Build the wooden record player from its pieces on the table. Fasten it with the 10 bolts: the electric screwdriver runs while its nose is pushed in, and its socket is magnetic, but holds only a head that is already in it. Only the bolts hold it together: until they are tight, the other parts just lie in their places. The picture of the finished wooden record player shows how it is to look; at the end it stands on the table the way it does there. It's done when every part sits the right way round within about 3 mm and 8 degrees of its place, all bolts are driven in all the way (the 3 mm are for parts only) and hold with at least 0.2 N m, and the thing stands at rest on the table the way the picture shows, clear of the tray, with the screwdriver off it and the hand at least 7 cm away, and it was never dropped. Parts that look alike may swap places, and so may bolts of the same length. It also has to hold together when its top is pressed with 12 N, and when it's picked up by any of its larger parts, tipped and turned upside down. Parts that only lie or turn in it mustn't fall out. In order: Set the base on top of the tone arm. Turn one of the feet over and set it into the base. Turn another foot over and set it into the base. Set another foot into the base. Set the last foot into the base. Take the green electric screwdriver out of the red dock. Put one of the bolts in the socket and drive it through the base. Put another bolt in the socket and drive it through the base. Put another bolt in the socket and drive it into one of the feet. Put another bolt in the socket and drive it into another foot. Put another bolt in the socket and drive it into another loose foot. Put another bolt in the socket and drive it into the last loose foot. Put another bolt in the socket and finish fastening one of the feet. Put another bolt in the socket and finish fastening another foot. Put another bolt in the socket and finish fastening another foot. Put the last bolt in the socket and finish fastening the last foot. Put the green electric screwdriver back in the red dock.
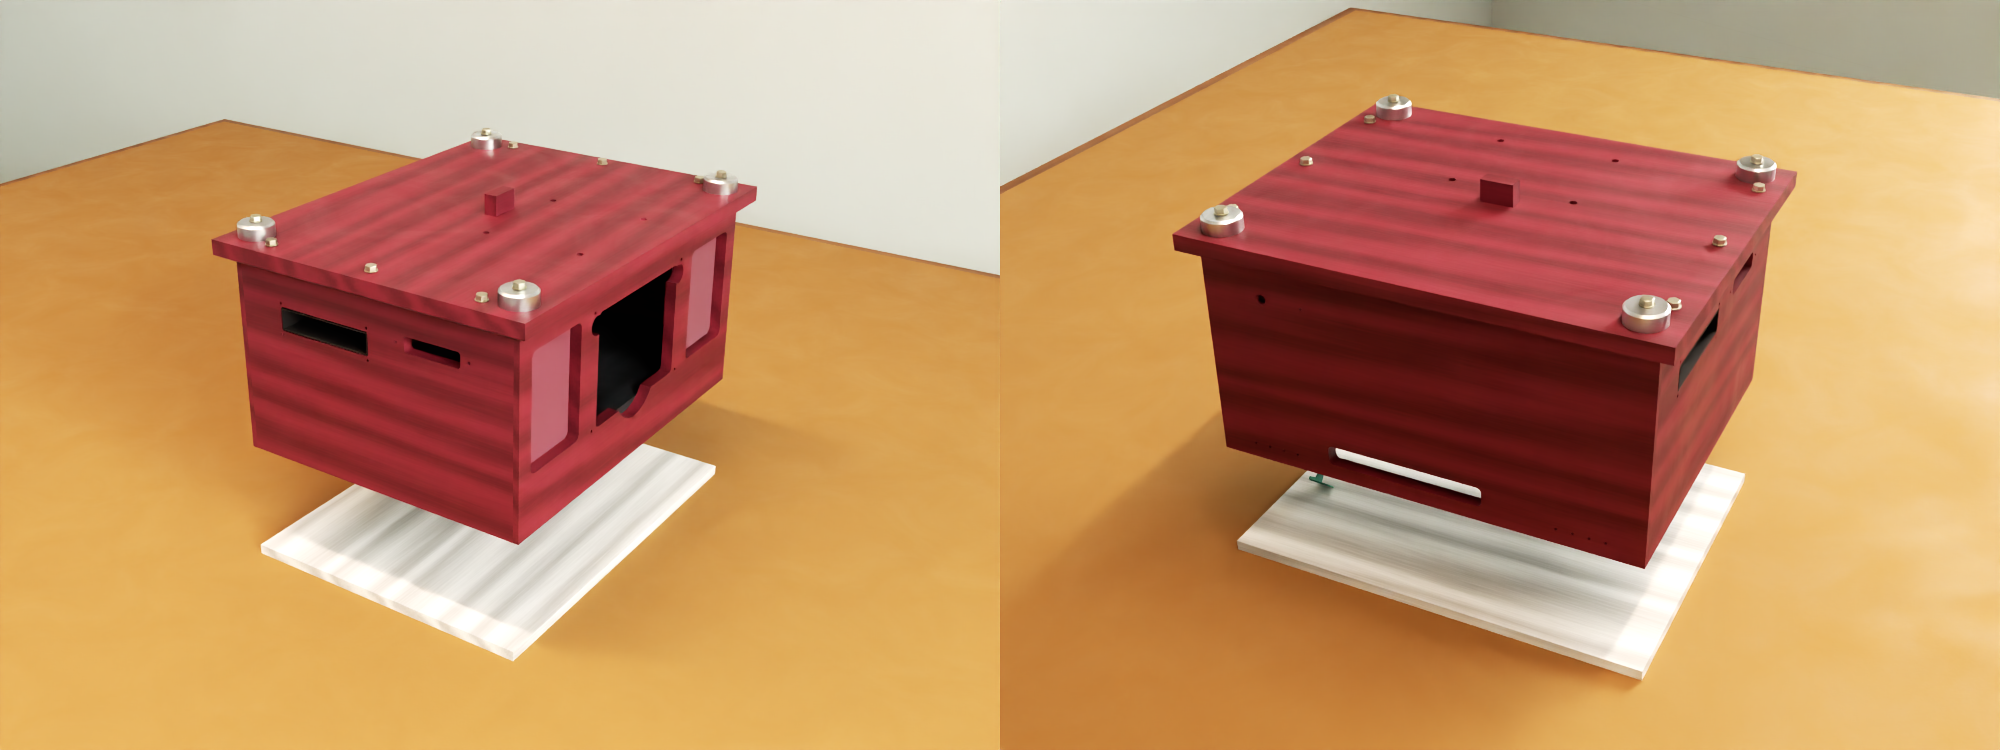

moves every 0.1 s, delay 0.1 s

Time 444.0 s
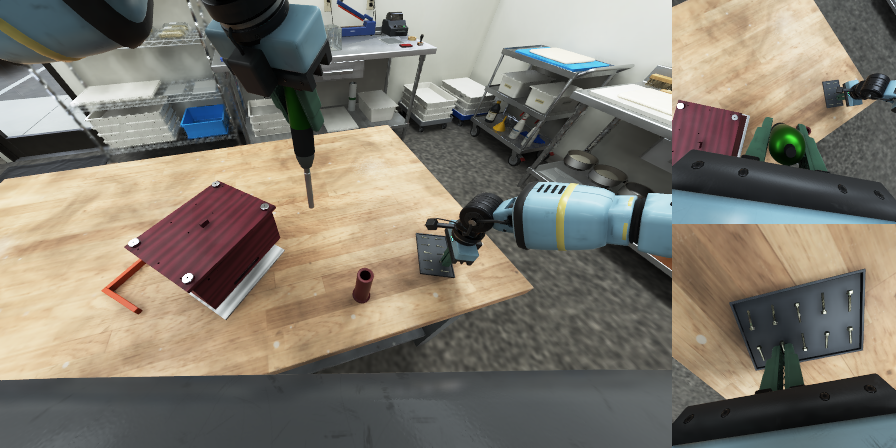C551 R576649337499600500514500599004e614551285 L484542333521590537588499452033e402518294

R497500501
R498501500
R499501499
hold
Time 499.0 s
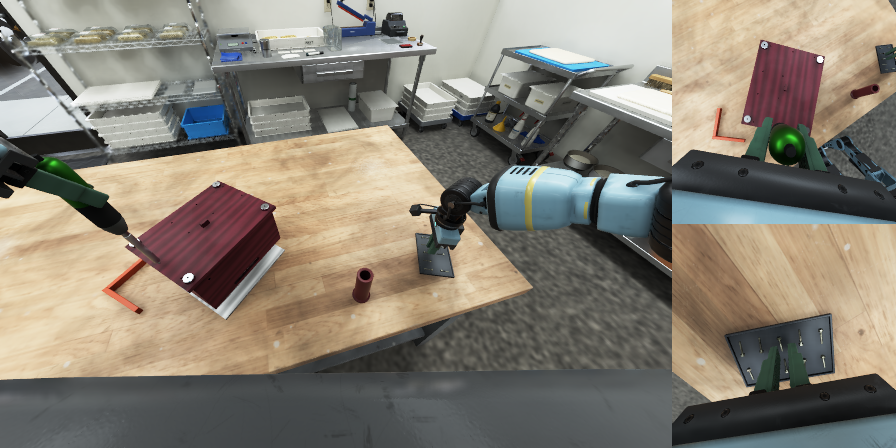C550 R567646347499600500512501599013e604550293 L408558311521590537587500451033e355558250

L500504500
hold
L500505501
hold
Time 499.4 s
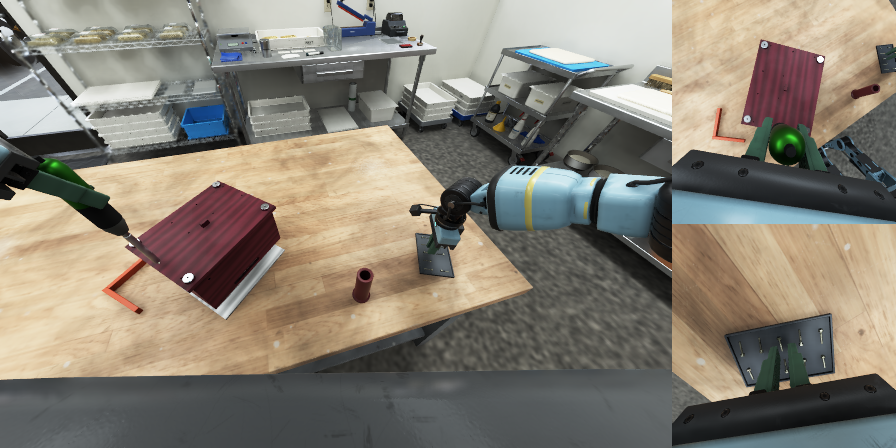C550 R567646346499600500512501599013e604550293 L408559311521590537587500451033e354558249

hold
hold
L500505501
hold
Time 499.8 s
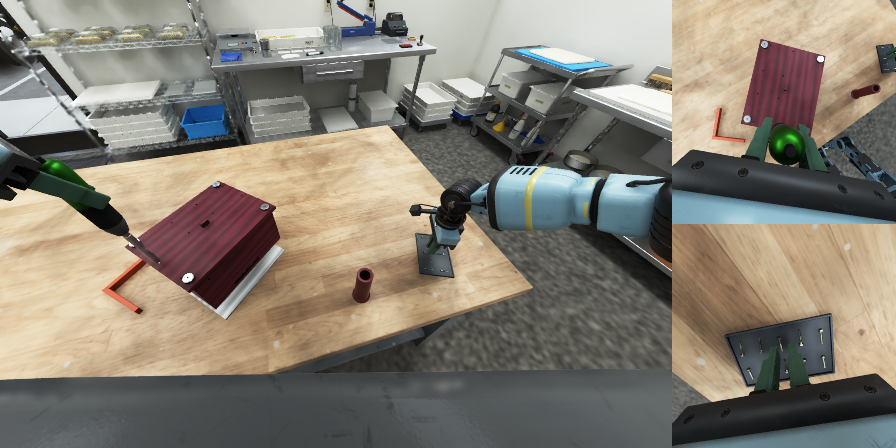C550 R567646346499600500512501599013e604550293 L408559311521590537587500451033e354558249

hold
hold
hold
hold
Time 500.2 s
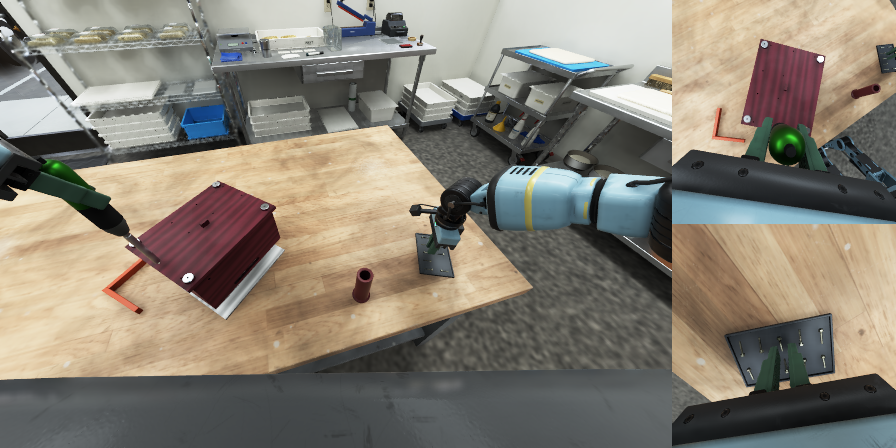C550 R567646346499600500512501599013e604550293 L408559311521590537587500451033e354558249

hold
hold
hold
hold
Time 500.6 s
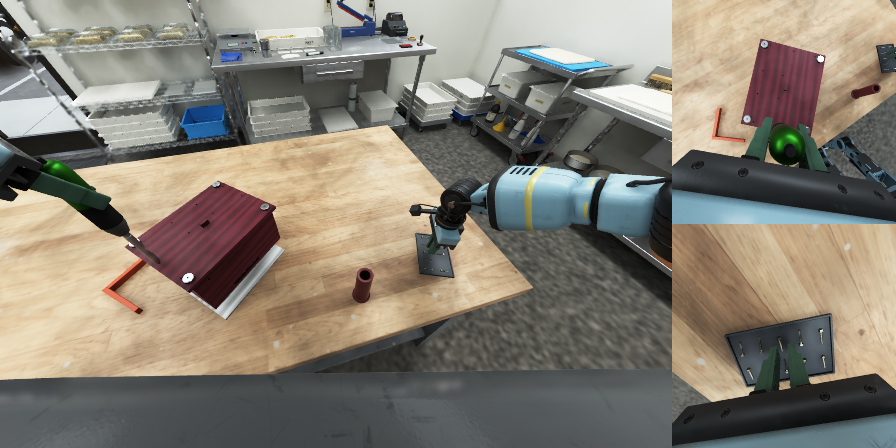C550 R567646346499600500512501599013e604550293 L408559311521590537587500451033e354558249

R500501500
R499504499500500499500
R499506498
R498506498
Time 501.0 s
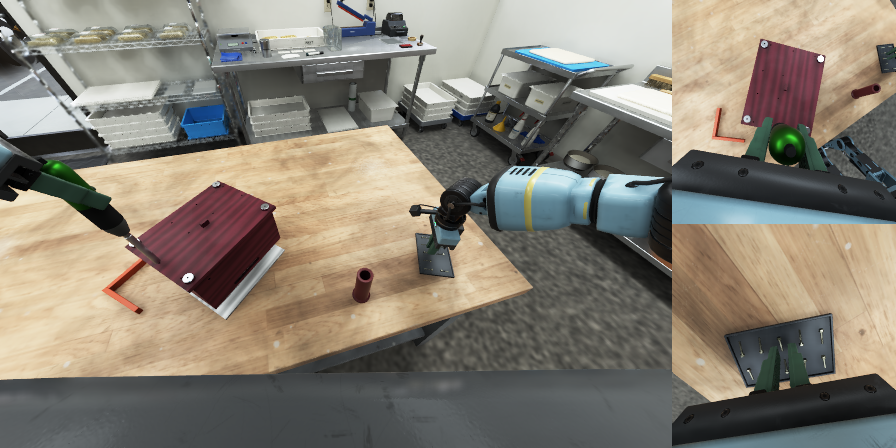C550 R567647346499600500512500599013e604550293 L408559311521590537587500451033e354558249

R499506499
R499507499
R500507499
R500506500
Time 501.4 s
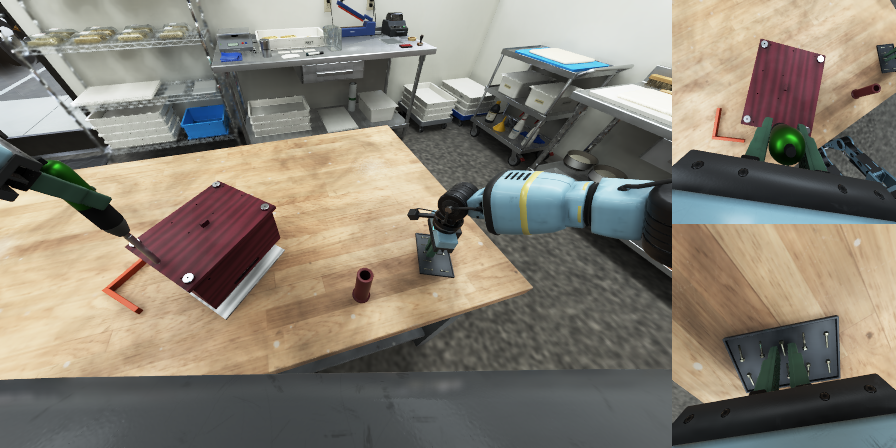C550 R566649346500600500512500599013e603552293 L408559311521590537587500451033e354558249

R500500500
hold
hold
L500503500
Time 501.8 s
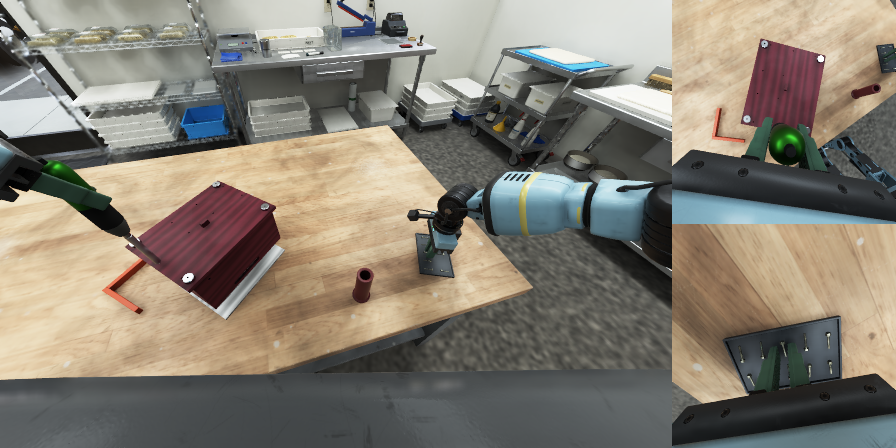C550 R566650345500600500512500599013e603552293 L408559311521590537587500451033e354558249

hold
hold
hold
L500504501
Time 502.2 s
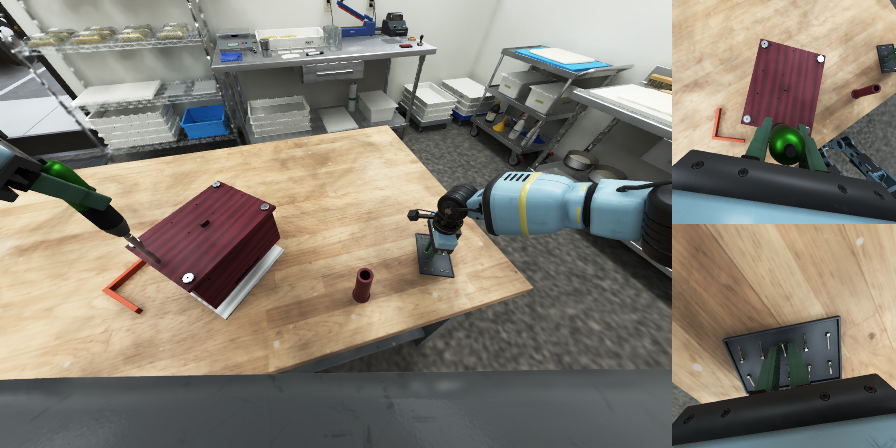C550 R566650345500600500512500599013e603552293 L408560311521590537587500451033e354558248

hold
R500500501500500500495
hold
L500504500
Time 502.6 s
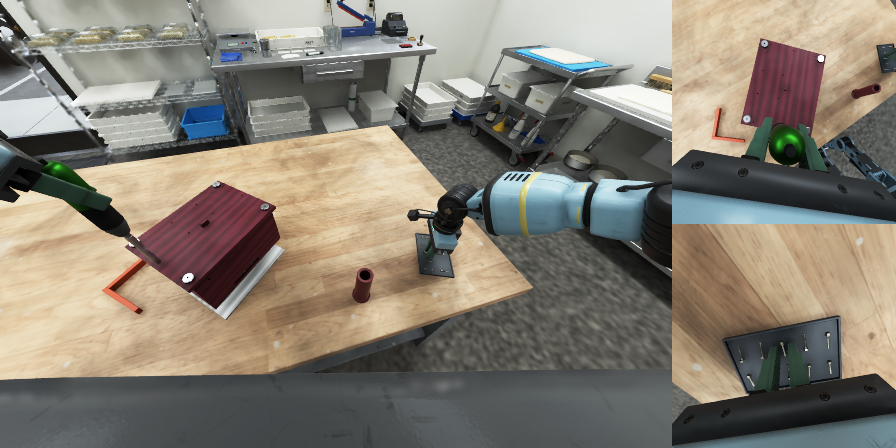C550 R566650346500600500512500599013e603552293 L408560311521590537587500451033e354558248

hold
hold
R499500500 L500504501
hold
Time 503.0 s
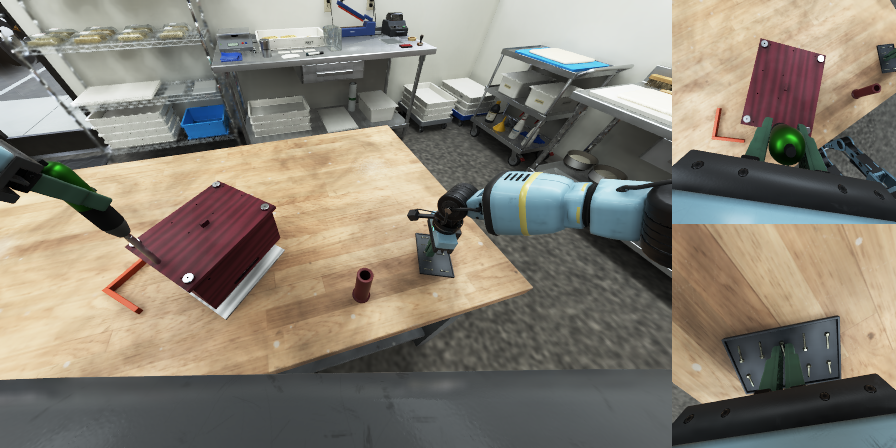C550 R566650346500600500512500599005e603552293 L408560311521590537587500451033e354558248

R498499501
R497499501
R497500501
R497501500 L500504501
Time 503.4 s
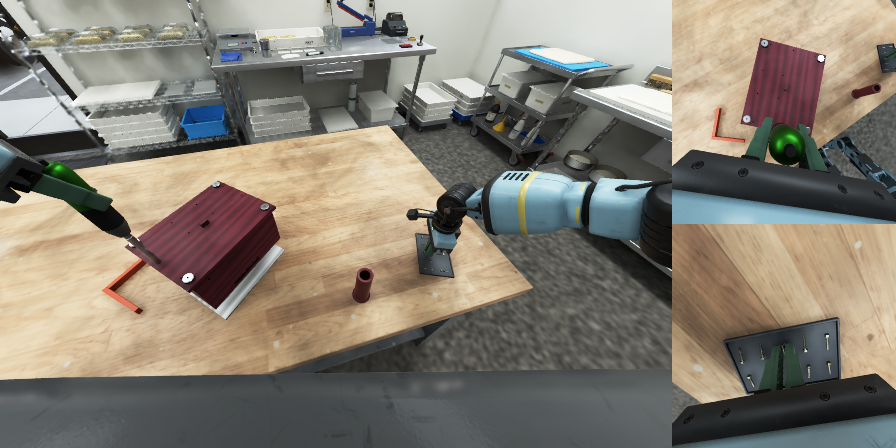C550 R566649346500600500512500599005e603552293 L408560311521590537587500451033e354558248

hold
hold
L500504500
R500501500500500500495
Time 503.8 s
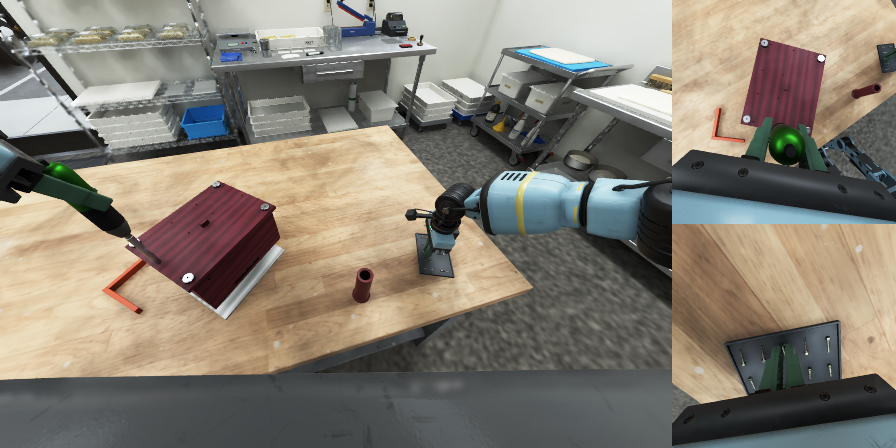C550 R565650346500600500512500599005e602552294 L408560311521590537587500451033e354558248

hold
hold
L500504501
hold
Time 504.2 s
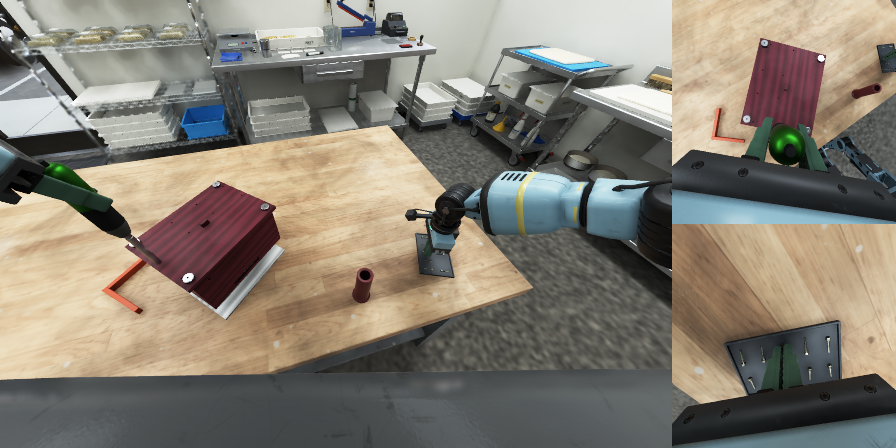C550 R565650346500600500512500599002e603552294 L408560311521590537587500451033e354558248

hold
hold
hold
L500504501
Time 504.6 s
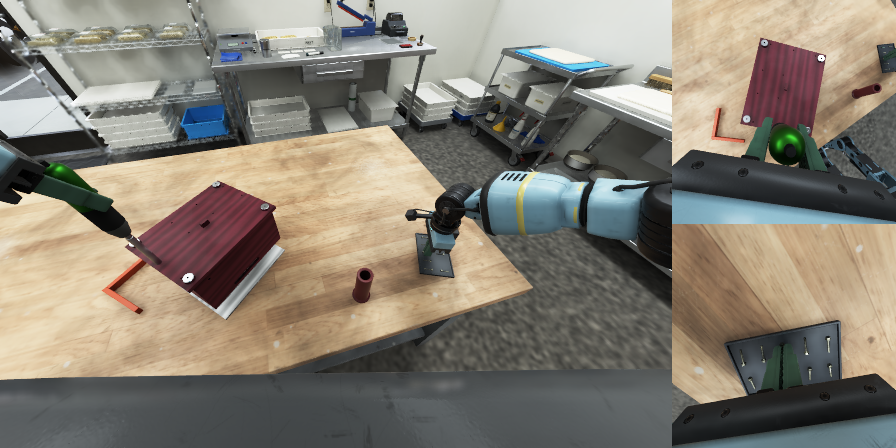C550 R565650346500600500512500599002e603552294 L408560311521590537587500451033e354558248

hold
hold
hold
hold
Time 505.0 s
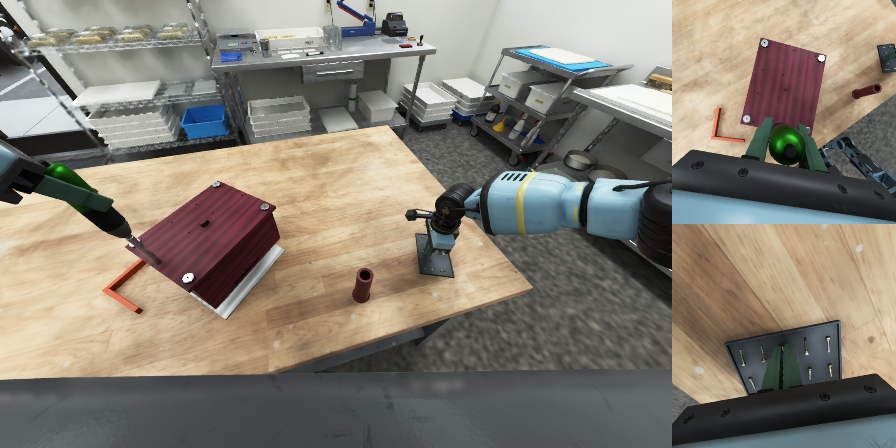C550 R565650346500600500512500599002e603552294 L408560311521590537587500451033e354558248

hold
hold
hold
hold
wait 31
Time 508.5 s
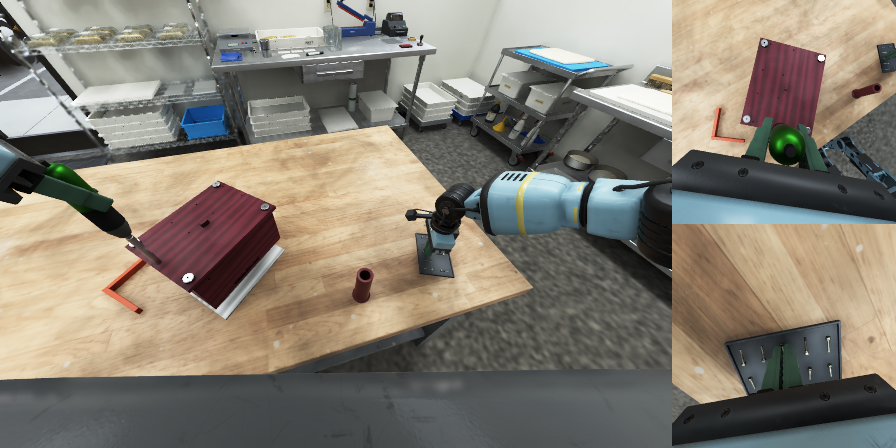C550 R565650346500600500512500599002e603552294 L408560311521590537587500451033e354559248

hold
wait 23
R500498500 L500502501
R498493500 L500496501e499494500
R496485500 L501489500e499489502
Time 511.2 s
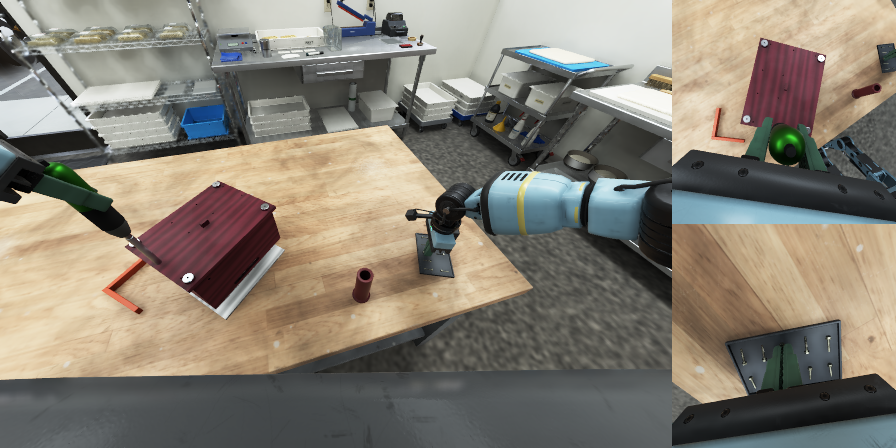C550 R565649345500600500512500599002e603552294 L408560311521590537587500451033e354558248

R492474498 L501481499e500486506
R487465497500499500500 L506475500e504486514
R481461496500497500500 L519479504501499500500e509487525
R473461496499495503500 L531485509e513486532
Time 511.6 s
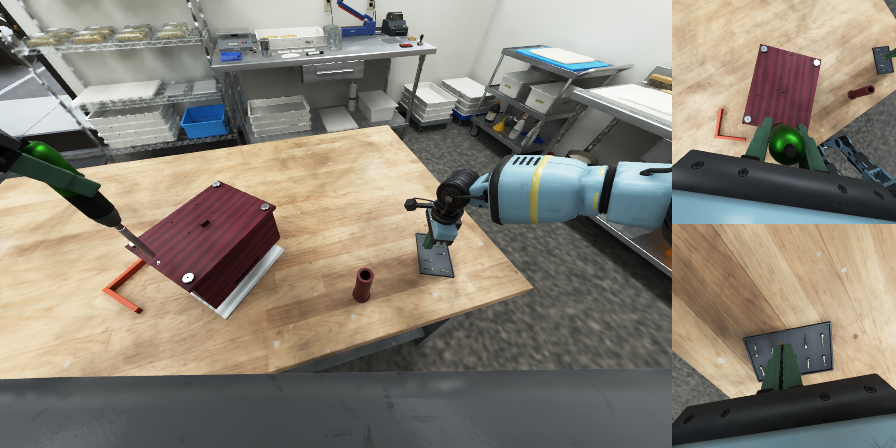C550 R561637345500600500510500599002e604546293 L411552312521591537587500451033e355554251

R464466493497494512500 L537492512e516487533
R456464494497495521500 L538493513e516483529
R454469490496495525500 L538495512e516481526
R453474487496495526500 L538495511e518480525
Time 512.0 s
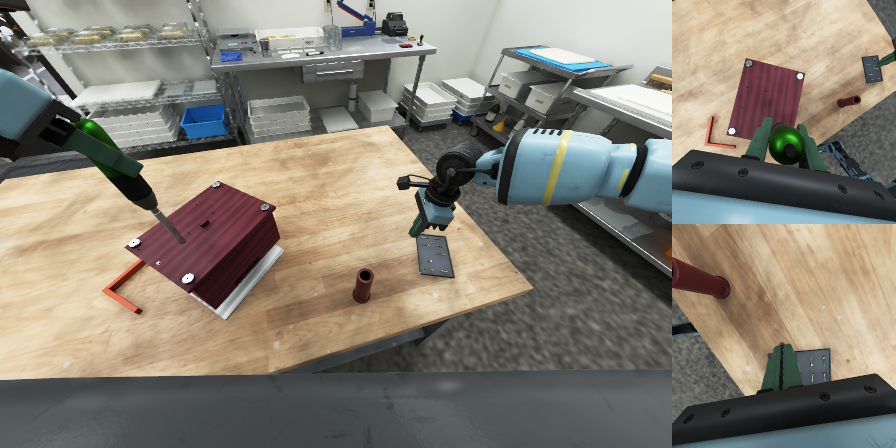C550 R544620342479598496502504600002e605539292 L426549317520591537588500452033e361546264

R450470490497496526500 L539492510e521480526
R448472491497496526500 L539493510
R448477490497496526500 L539496510e525483526
R448476491498496527500 L540493511
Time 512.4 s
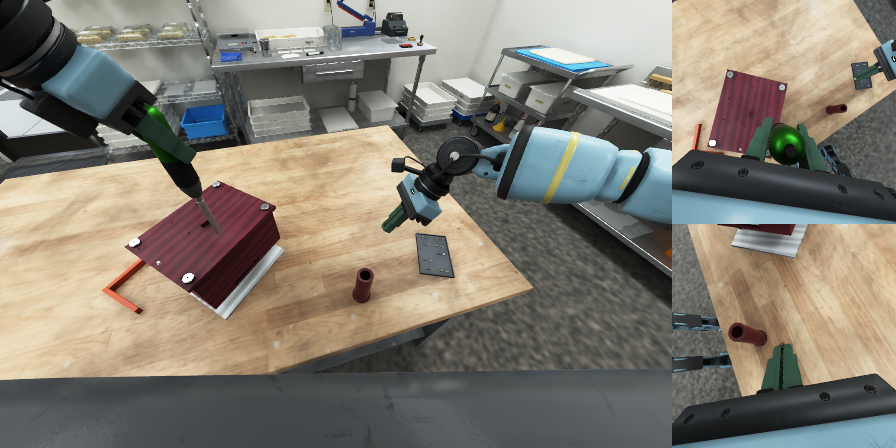C550 R522608337445583490493508599002e607544291 L443546321520591537588500452033e370540276

R448479488498496527500e494526502 L541494511
R448479489499497528500 L542493512
R449482490499498530500 L540494513500500500500
R451485490499498530500 L539496512
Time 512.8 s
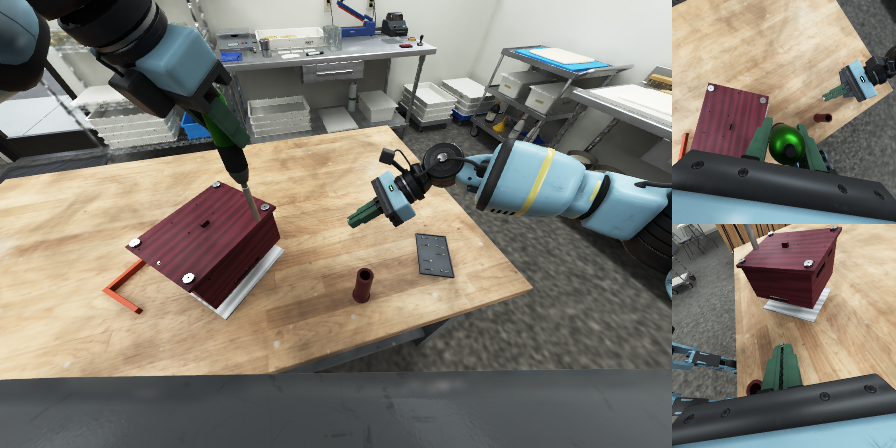C550 R500599333418554484484505599002e604555292 L461544327520591537588500452033e383533288

R456484492498499530500 L538496511
R464486493497499527500 L535497508e530491513
R476492496497500520500 L531500507
R486495498499501513500 L525503505
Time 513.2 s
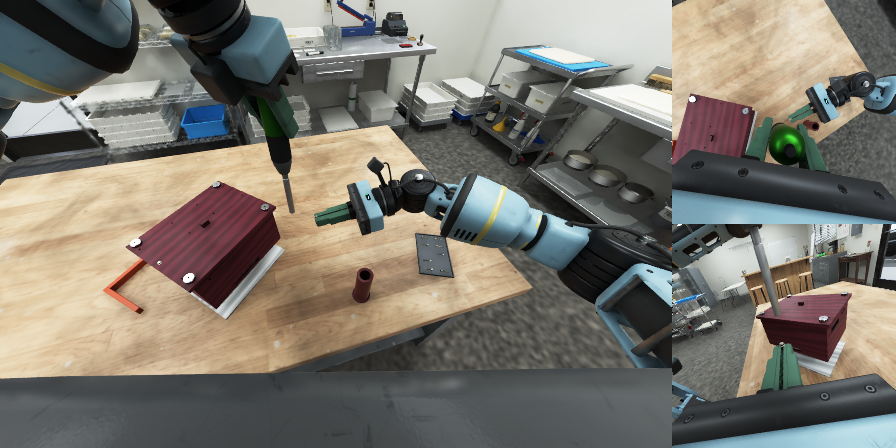C551 R483593330403516481481501598002e596576292 L477543331520591537588500452033e398530296

R494501498499501506500 L517505504
L511500504
hold
hold
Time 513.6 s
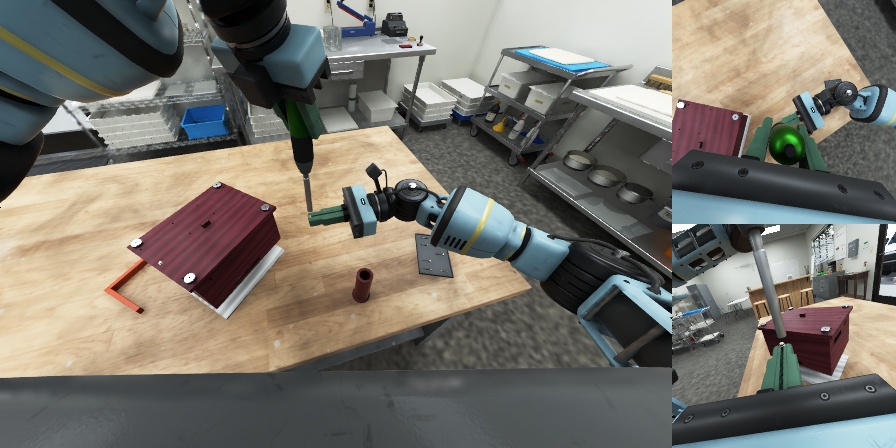C551 R480592330402508482482501598002e593582290 L484545334520591537588500452033e405530299

hold
hold
hold
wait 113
L499501499
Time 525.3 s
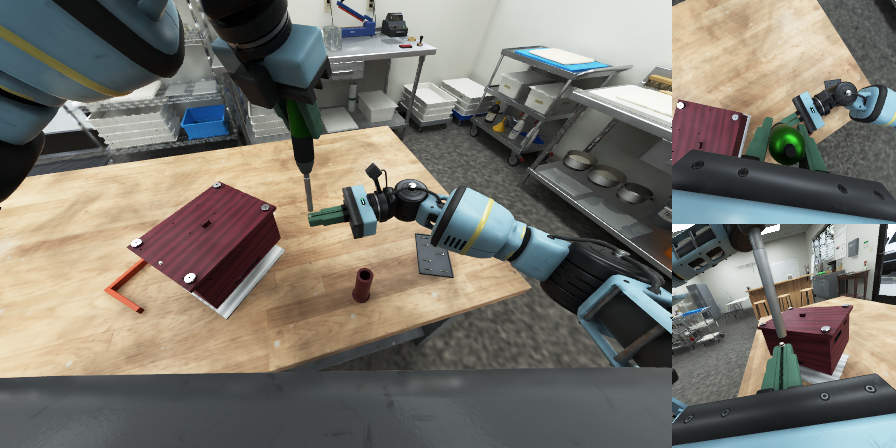C551 R480592330402509482482501598002e593582290 L484545334520590537588500452033e405530299

L498504497
L497506497
R500499500 L498506497500501500500
L499504499
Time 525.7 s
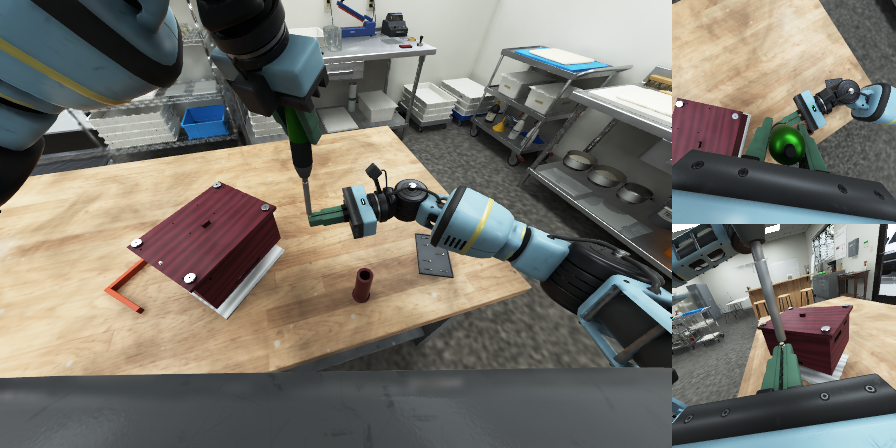C551 R480592330402509482482501598002e593582290 L483547333520590537588500452033e404531299

L499502500
L498501500
L498500499
L499500498
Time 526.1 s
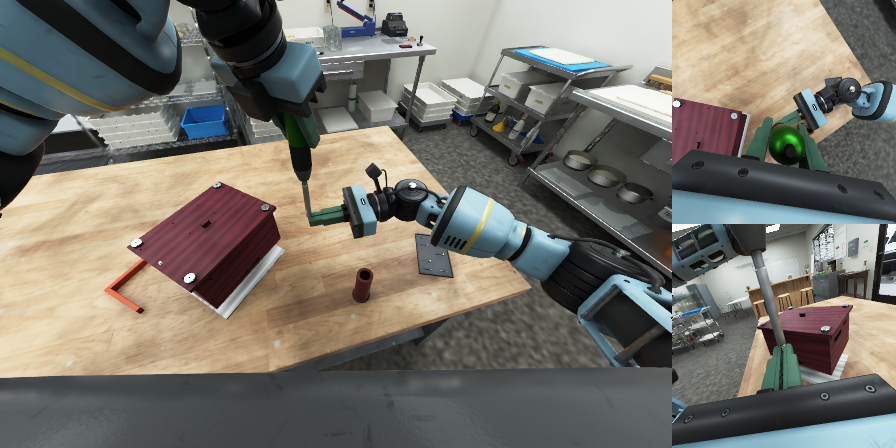C551 R480592330402509482482501598002e593582290 L483548333521590537587499451033e403532298

R500499500500500501500 L500500498
L501500499500496501500
L501500500500492500500
R501499500 L501500501499487500500
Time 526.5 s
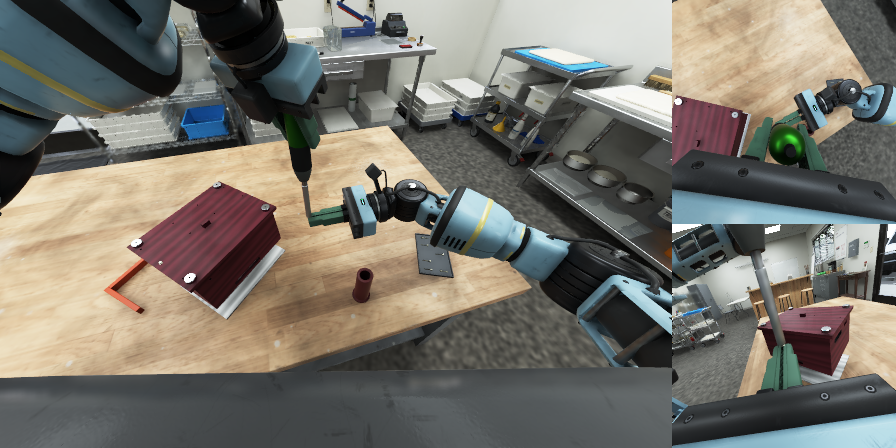C551 R480592330402508482482501598002e593582290 L483548332519590539589500455033e403532298

L500500502499483500500
L498500502500481500500
L496499501500481500500
L496499500500481500500
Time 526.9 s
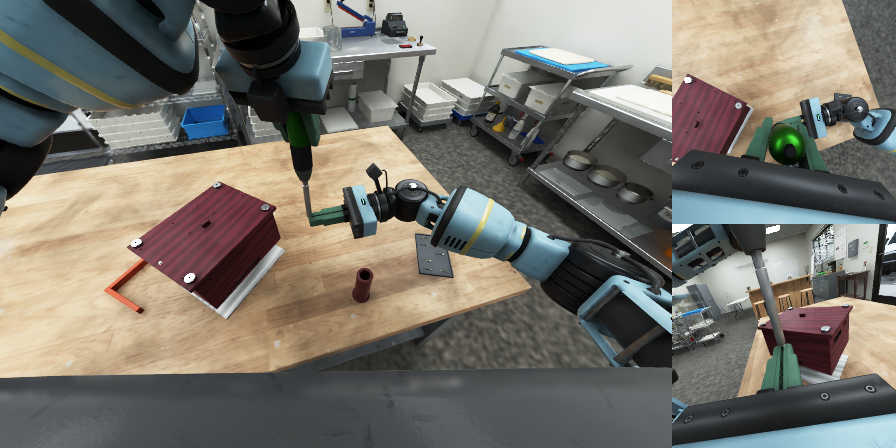C551 R481592330402508482482501598002e593582290 L482548333509591542598500479033e407530299

L496500499501480500500
L498500499500480500500
L499500499500481501500
L499500499500481501500
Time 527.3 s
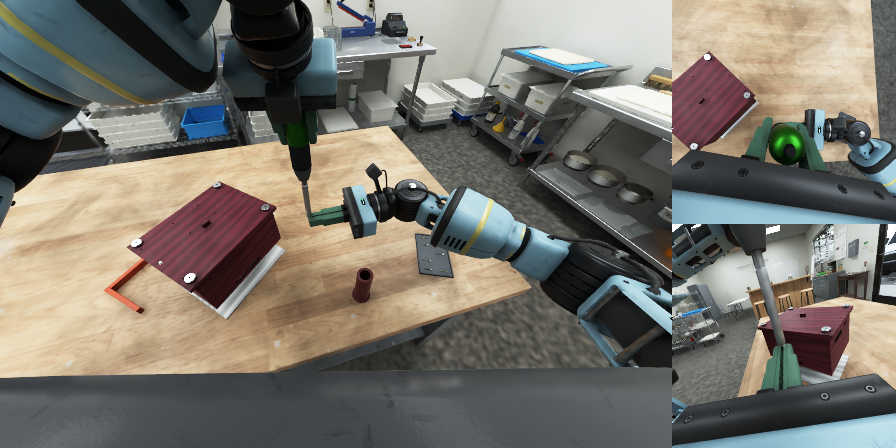C551 R480592330402508482482501598002e593582290 L481548333497590543600499508033e411527300

L499500499500481500500
L498500499500481500500
L498500500500481500500
L498500500500481500500
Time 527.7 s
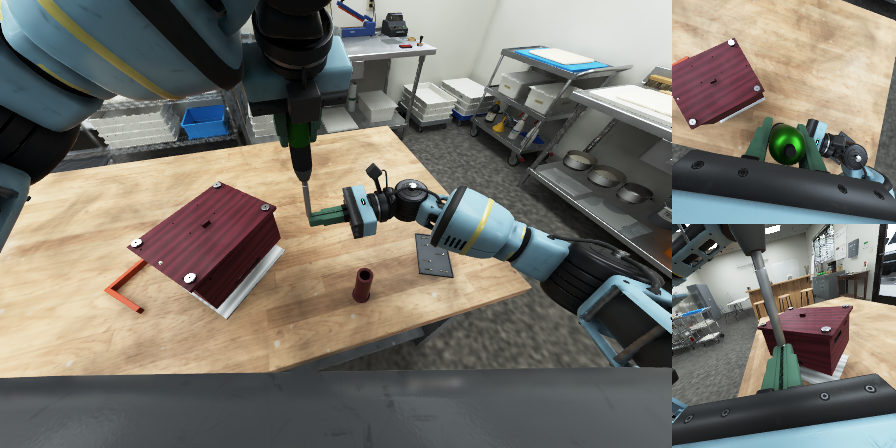C551 R481592330402508482482501598002e593582290 L480548333485590540593500537033e416526301

L498500499500481500500
L498499498500481500500
L498500498500481500500
L499500499500487501500
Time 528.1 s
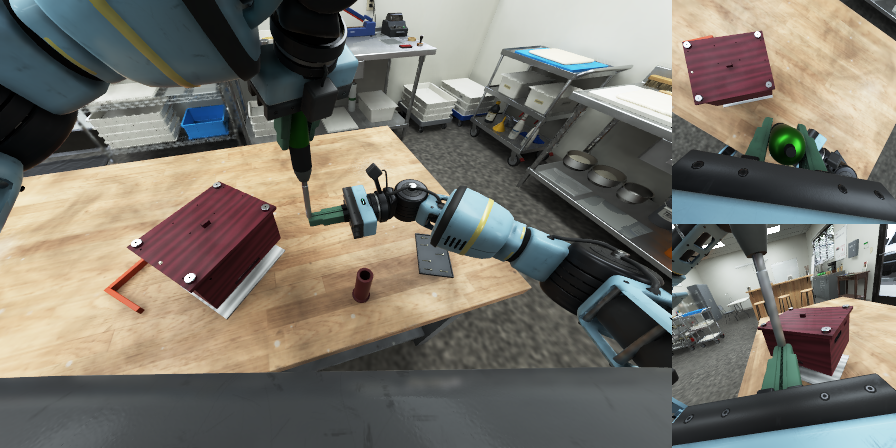C551 R480592330402508482482501598001e593582290 L479548332474590534579500562033e420521300

hold
L500500499500499500500
hold
Le499496498
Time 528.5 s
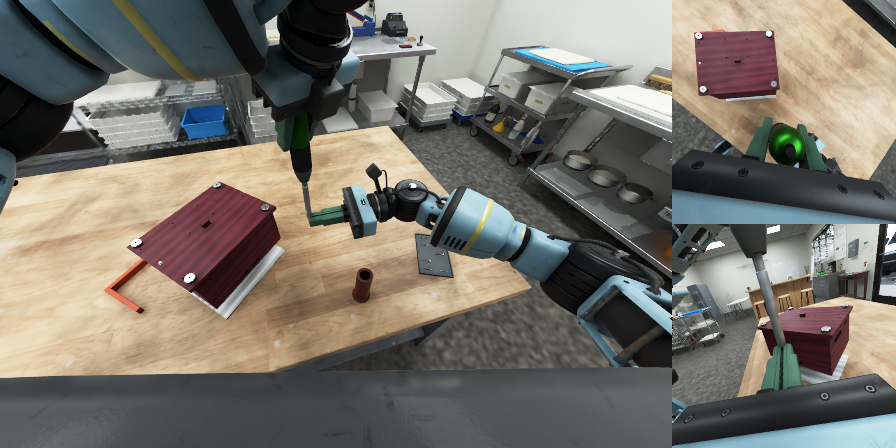C551 R481592330402508482482501598002e593582290 L479549332471590531573500568033e422518299

hold
hold
L500498500
hold
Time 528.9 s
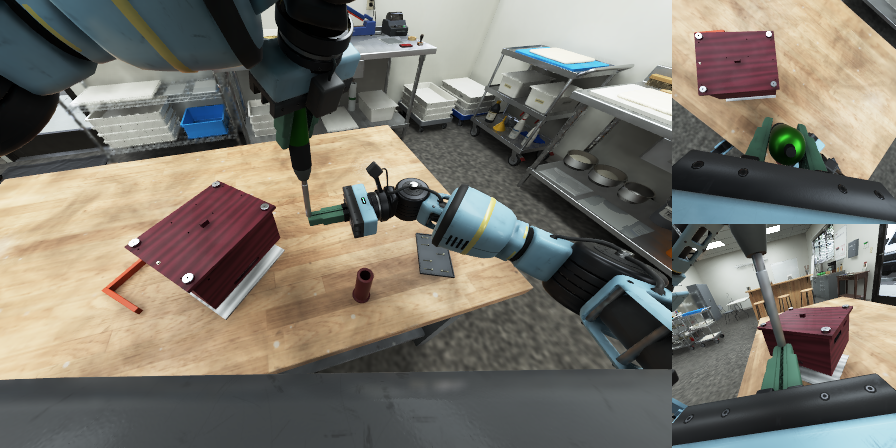C551 R481591329402508482482500598002e594582290 L479547331471590532573499568033e422516298

hold
hold
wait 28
R500500500500500500515
R499500500500500500511 L499500499e499497498
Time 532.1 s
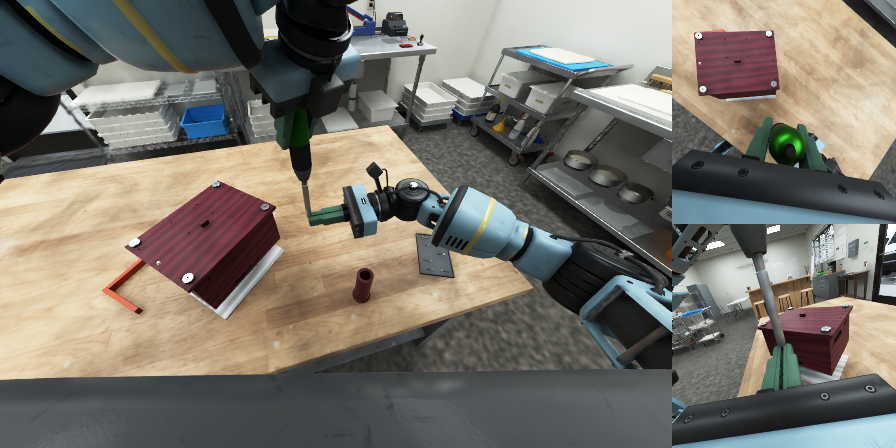C551 R481591329402508482482501598002e594582290 L479547332471590531573500568033e422516298

R499500500e500496502 Le498493497
hold
R502496502501500499500 L500494499501500500500e499488495
R506507499500500494500 L500500500
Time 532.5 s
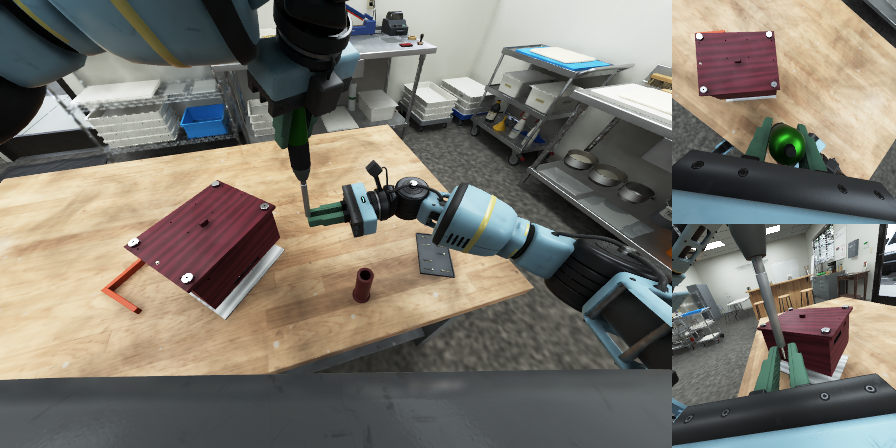C551 R480590329402508482482500598013e594580290 L479547331471590532573499568033e421514297

R514502501502500489500 L499493500e499489495
R524506501503500482500 L497493499e496488494
R534511501503500476500 L494496499500501500500e493490494
R543514501501501473500 L492500502500504500500
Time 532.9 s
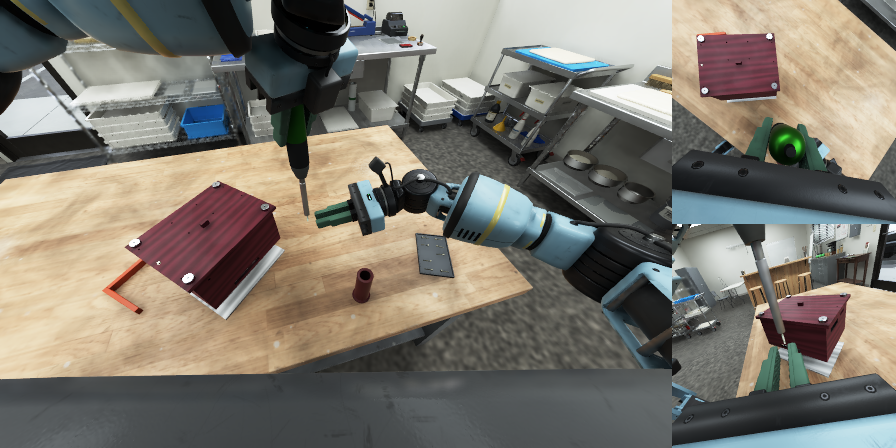C551 R486593330405524482482501598013e598572291 L478546332471590532573500568033e420510296

R548513502501502473500 L489499507500509500500e485494494
R549514502501503474500 L482501515500516500500e475491489
R550515501501503475500 L476501520500522500500e466492486
R551518501500503475500 L471500521500526500500
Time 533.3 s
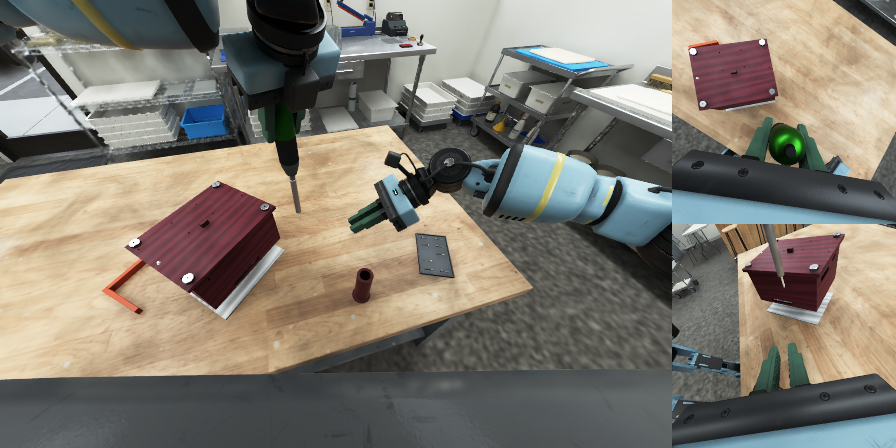C550 R506599330421559486486506599013e608553290 L473546335475590536582500557033e413507292

R552519501501503476500 L470498521500528500500
R553522500501503477500 L470502521500528500500
R552520500502503478500 L471502522500528500500e464516489
R549520500502504478500 L470501522500529500500
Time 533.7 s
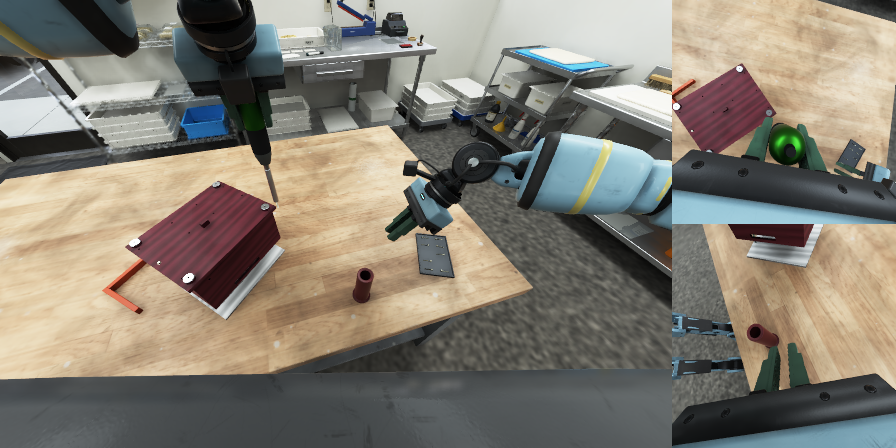C551 R529608330446583490494508599013e614544285 L460547344492590542598500520033e396512288

R547522501502504477500 L469500522500529500500
R547525501502504476500 L469503522500528500500
R547525501503504477500e500492500 L471502522500527500500
R546527500503504479500 L473504520500524501500e488513495
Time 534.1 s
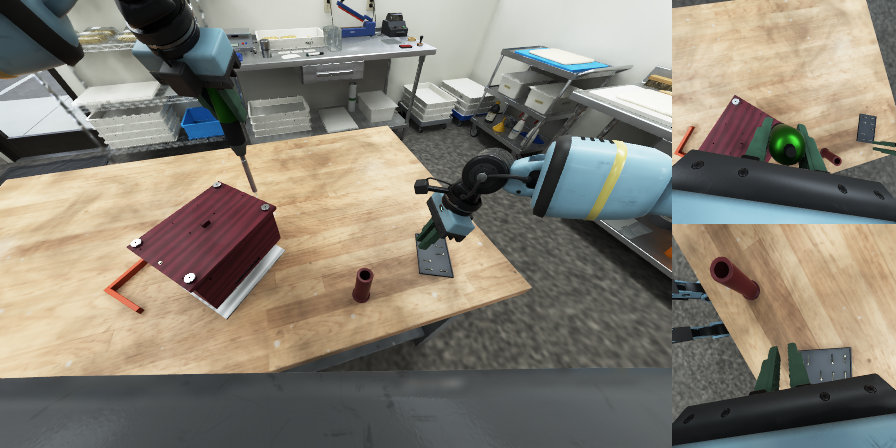C550 R550618331476597495503505600013e616540283 L447549354510590542597499477033e384520284

R542530499503505483500 L478506516501519501500
R536533499502505491500 L485504511501510500500
R530539497500505497500 L491507506500503500500
R522539497 L496503502
